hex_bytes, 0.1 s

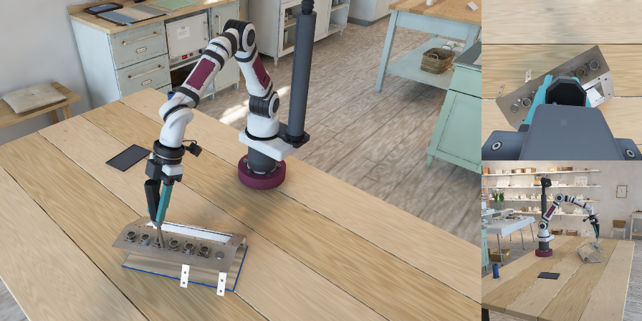R -199 621 647, -26 94 -23, -66 0 75, 28. Camera 850, 0 59 81, 100 0 0

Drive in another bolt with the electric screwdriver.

800800800800800800FFF
